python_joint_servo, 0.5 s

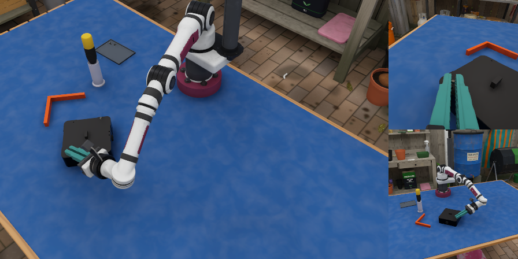R joints -21 89 32 -104 113 -93, 544 -27 72, 11 -94 -32, -99 -11 -1, 6. Camera 776 697 961, -47 -44 -77, -68 73 0
arm.servo_j([-0.371, 1.547, 0.564, -1.812, 1.975, -1.617])
arm.gripper.move(0.006)

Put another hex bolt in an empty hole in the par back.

arm.servo_j([-0.370, 1.552, 0.563, -1.803, 1.965, -1.603])
arm.gripper.move(0.000)
